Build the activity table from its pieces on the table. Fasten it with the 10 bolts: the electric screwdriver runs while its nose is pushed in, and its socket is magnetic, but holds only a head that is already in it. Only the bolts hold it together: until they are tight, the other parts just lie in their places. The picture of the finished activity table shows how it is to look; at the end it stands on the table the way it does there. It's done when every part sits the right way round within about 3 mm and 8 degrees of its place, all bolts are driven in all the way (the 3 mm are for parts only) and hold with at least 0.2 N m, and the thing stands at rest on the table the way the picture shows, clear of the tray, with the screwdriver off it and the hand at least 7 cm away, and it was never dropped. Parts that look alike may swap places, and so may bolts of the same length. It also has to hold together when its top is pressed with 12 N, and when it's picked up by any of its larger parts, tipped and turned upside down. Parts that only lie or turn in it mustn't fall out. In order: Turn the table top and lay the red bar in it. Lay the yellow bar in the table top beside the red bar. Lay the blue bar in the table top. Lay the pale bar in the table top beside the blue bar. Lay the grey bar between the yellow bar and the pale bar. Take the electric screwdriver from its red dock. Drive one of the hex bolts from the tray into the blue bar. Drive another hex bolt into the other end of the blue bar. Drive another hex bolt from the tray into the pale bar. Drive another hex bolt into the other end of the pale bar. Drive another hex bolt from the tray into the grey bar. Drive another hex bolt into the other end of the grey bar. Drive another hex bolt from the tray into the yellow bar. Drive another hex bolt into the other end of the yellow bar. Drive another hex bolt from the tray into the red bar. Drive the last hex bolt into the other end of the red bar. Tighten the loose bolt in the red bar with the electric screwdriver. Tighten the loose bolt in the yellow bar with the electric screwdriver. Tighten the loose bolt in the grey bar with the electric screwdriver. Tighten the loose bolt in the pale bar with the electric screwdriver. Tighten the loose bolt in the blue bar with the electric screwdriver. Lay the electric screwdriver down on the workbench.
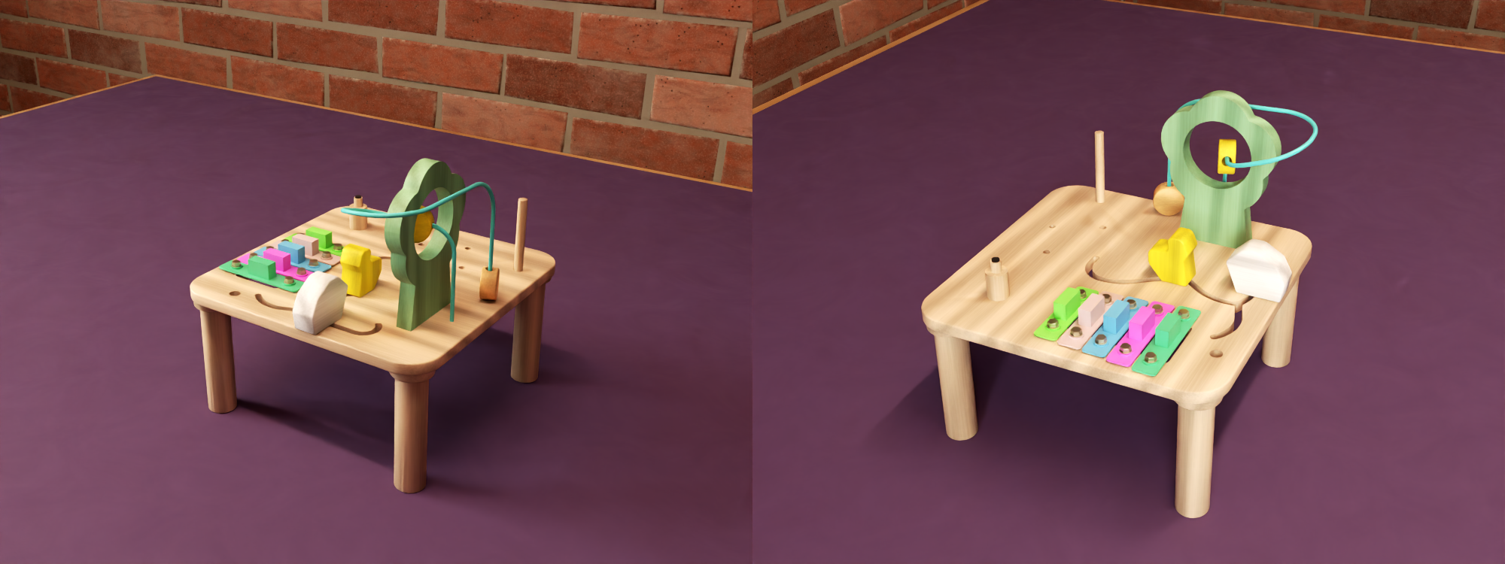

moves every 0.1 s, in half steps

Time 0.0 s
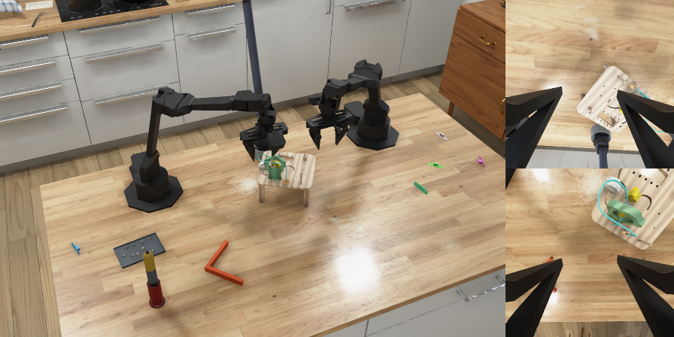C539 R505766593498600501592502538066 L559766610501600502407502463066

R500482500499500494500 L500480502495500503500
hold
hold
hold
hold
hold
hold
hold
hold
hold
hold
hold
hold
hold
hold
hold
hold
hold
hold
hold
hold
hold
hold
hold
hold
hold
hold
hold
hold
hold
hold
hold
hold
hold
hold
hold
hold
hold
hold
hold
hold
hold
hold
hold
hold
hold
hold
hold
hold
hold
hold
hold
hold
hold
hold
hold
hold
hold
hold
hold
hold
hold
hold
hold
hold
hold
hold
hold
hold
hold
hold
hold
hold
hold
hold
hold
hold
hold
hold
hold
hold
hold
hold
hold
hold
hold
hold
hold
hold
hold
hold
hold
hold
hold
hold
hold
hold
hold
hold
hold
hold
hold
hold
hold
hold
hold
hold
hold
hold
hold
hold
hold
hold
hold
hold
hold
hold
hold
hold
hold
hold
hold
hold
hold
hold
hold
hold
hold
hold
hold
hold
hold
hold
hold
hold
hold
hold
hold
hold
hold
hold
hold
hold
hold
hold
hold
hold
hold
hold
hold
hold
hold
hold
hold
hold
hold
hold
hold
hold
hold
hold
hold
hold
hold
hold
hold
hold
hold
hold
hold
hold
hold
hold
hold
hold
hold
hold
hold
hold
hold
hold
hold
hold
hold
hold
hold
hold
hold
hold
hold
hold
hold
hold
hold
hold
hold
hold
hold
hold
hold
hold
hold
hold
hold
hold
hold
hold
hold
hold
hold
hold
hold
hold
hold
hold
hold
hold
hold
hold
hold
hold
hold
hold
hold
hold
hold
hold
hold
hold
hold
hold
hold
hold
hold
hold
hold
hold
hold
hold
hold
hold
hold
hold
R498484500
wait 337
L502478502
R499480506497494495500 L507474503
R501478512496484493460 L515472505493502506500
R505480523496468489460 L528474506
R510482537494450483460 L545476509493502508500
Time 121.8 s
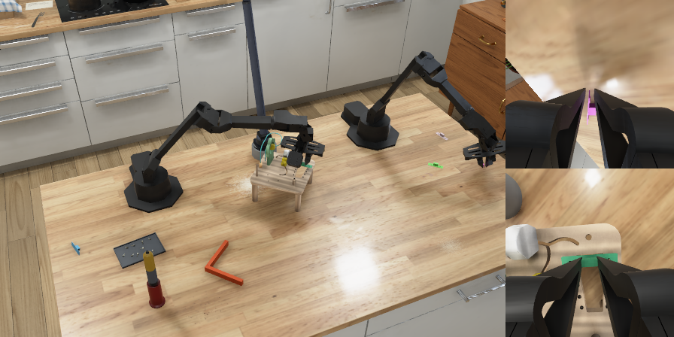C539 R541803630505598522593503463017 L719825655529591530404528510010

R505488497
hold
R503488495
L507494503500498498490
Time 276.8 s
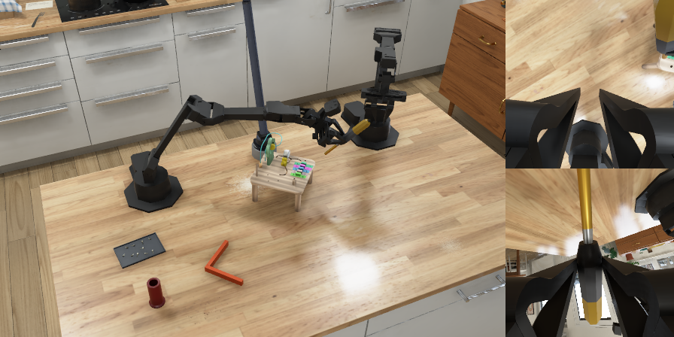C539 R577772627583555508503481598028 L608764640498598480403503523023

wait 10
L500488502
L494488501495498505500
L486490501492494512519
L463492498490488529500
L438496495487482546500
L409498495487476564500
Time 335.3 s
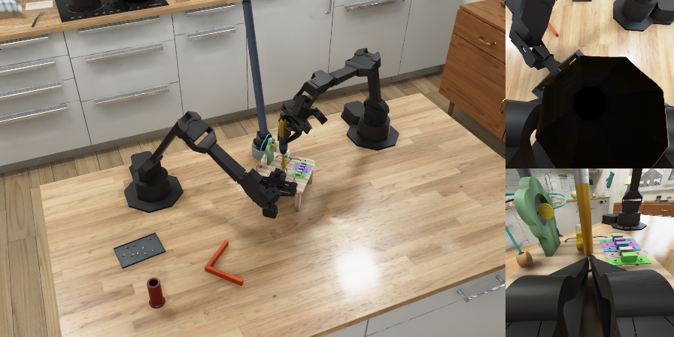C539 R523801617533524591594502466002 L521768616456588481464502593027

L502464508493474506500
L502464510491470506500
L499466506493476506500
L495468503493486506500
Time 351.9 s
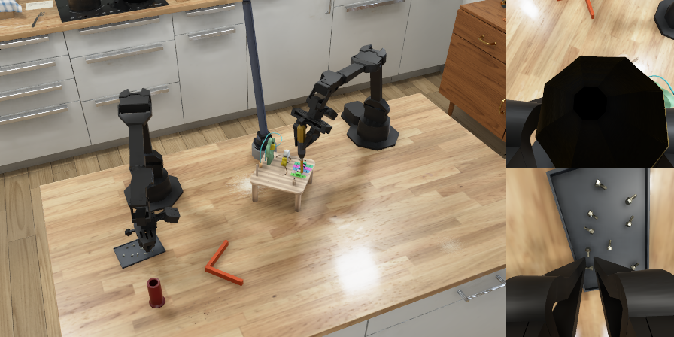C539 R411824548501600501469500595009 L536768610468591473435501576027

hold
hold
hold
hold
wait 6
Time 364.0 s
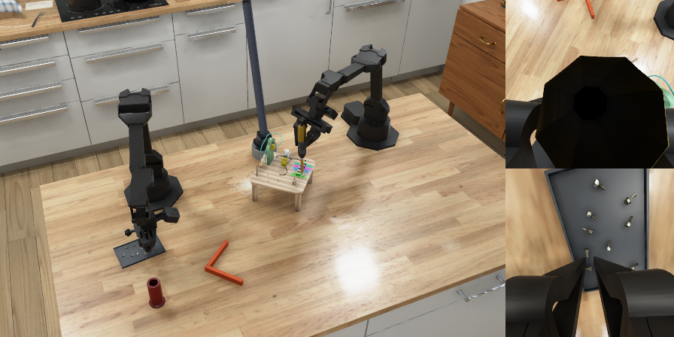C539 R411824548500600501469499595009 L536768610468591472435501576027

R498498492 L505458503
R496502491 L509462504
R496506489 L511466504
R498508488 L511464504
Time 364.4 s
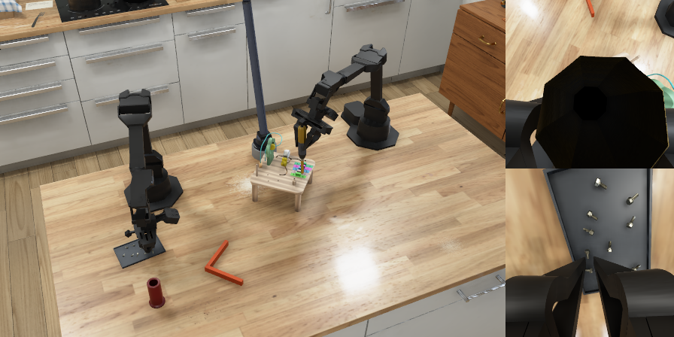C539 R411825548500600501469499595009 L537770611468591473435501576027

R497506486 L511462502
R499504488 L509462502
L509460502
hold
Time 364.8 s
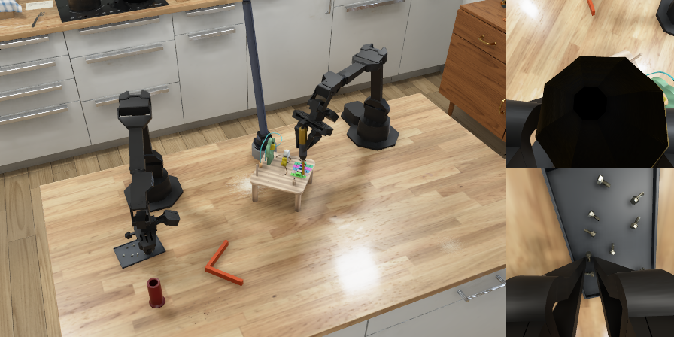C539 R411827548500600501469499595009 L538771611468591473435501576027

hold
hold
R498496490496498501491
hold
L504454499
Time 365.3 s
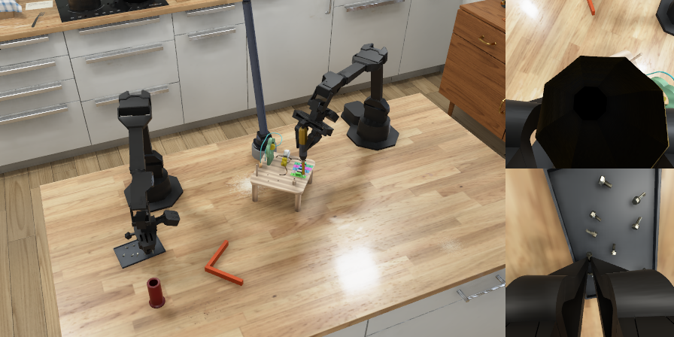C539 R411827547500600501468500595002 L538771611468591472435501576027

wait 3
L504456499
L504458499
L504460499
L504460499
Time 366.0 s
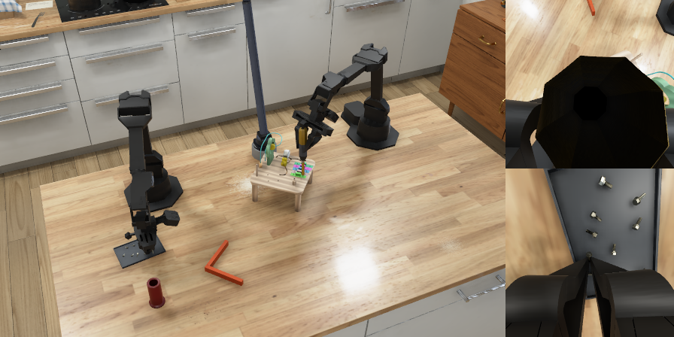C539 R411827547500600501468500595002 L538772611468591472435501576027

hold
L502458500
hold
hold
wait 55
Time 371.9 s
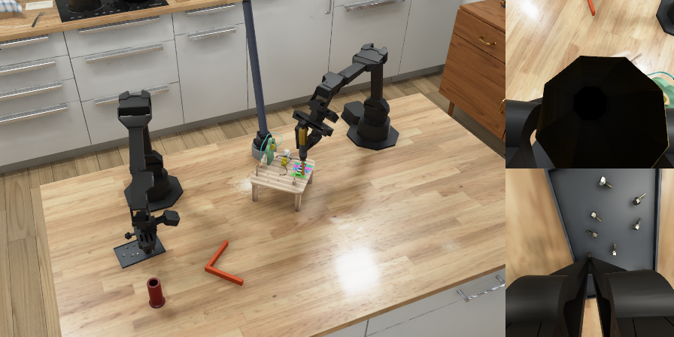C539 R411827547500600501468500595002 L538772611468591472435501576027

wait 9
R498490492498500498500 L502458500
R500480490496500499500 L504456499
R499468488494502499500 L506456501
R503458487 L506458501
R507448486491504498500 L506460499
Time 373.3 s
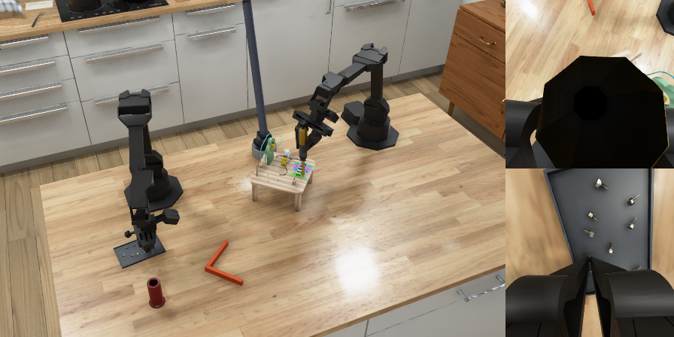C539 R411825548500600501469499595002 L538772611468591472435501576027

R518446490493508495500 L506462499
R533450501496516493500 L506462499
R553454519502528489500 L504462499
R573456536507540486500
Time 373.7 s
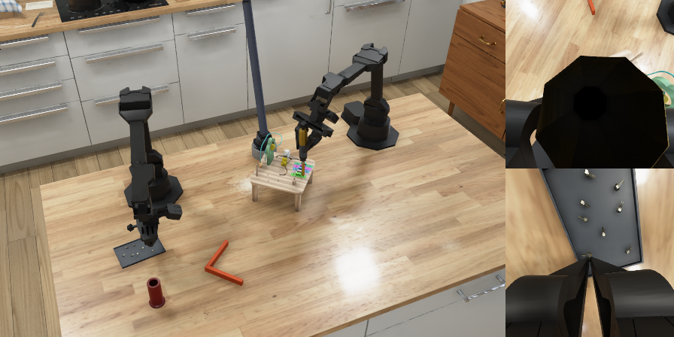C539 R415820550504600503479498598002 L538772611468591472435501576027

R592452548513552483500 L504462499
R606450557517560482500
R617444561521564481500
R626442563525566481500
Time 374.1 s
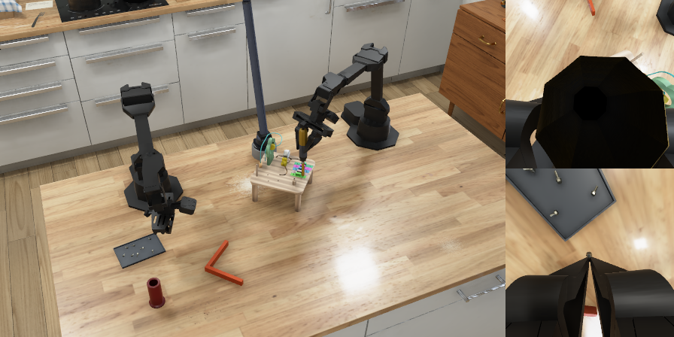C539 R431813559514598511513487598002 L538772611468590472435501576027

R629444567531566483500
R631446568536566484500
R631448567541564489500
R630450565543562493500
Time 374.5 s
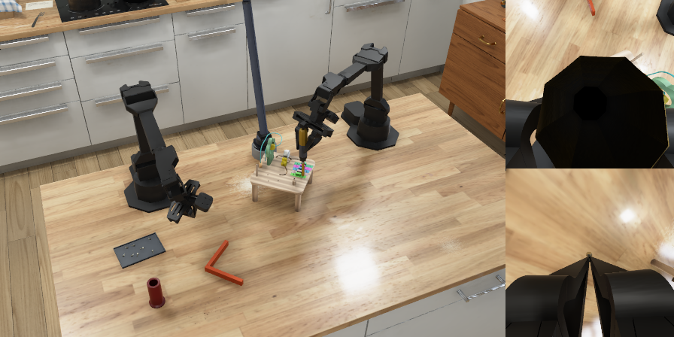C539 R450808571526593525547465581002 L538772611468590472435501576027

R630452565546560496500
R629458567551558499500
R631460570554556503500
R631462570557554506500
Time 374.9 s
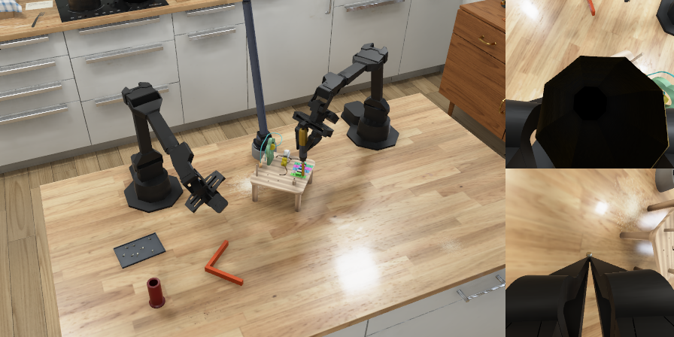C539 R469803582535585540571448547002 L538772611468590472435501576027

R632462572558550512500
R632464572561546516500
R633464576563542519500
R635466576565538525500
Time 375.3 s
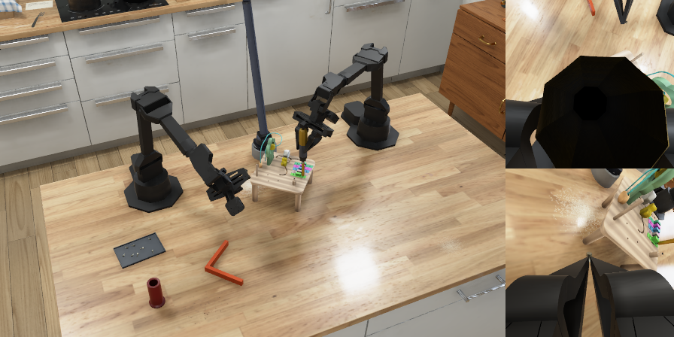C539 R488799594539572557585448507002 L538772611468590472435501576027

R633466578565534529500
R631468577566530533500
R629468577565526535500
R622468572561522538500
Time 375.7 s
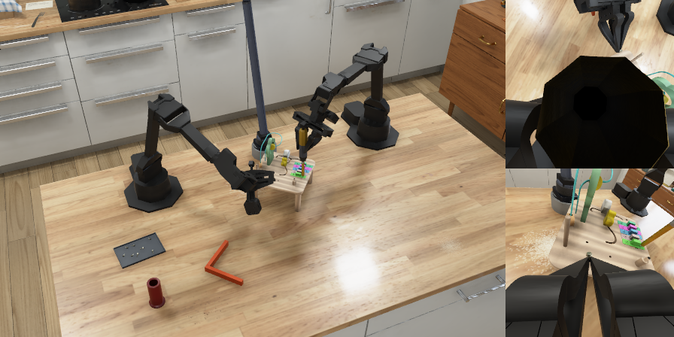C539 R507797606537556574593472475002 L538772611468590472435501576027

R610470567555516536500
R594472556545510531500
R572476542533506522500
R551482530523504513500
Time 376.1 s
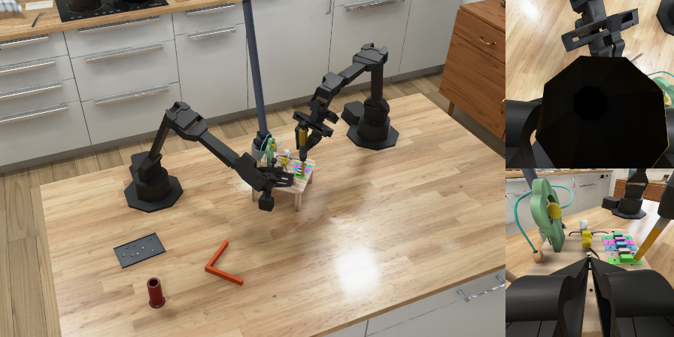C539 R521795615532544584594498466002 L538772611468590472435501576027

R530490518513502505500
R517496513
R512502508
R510504508
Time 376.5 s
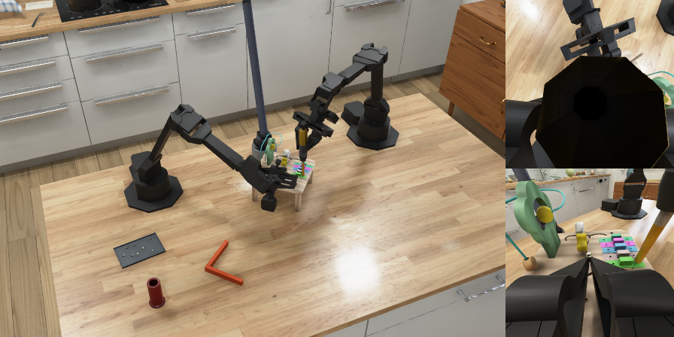C539 R523797617531541586594502465002 L538772611468590472435501576027

R510508508
R508506509
R506504507
hold
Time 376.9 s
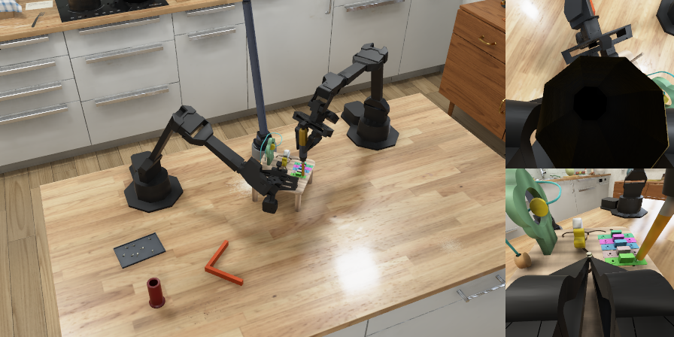C539 R523800617532541586594502465002 L538772611468590472435501576027

R503496505
hold
hold
R503490505
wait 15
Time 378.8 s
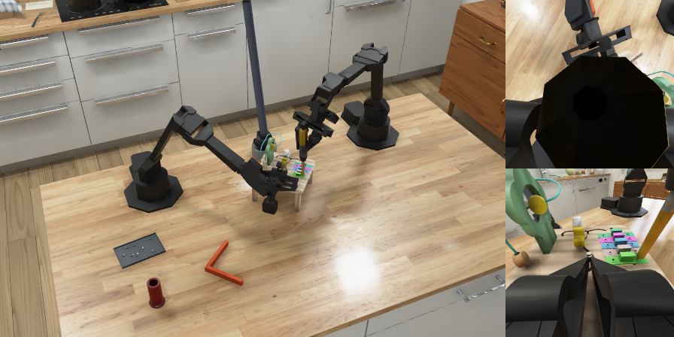C539 R523800617532541586594502465002 L538772611468590472435501576027

hold
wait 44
R505490503 L502464500
R504494501 L504468501
R504498499 L505472503
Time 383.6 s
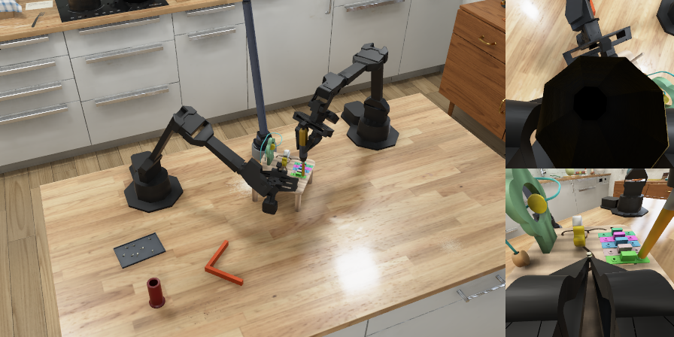C539 R523801617531541586594502465002 L538772611467590472435501576027

R502498500 L505476505
R502500498 L507482505
R499502496 L507488505
R497504496 L509494504
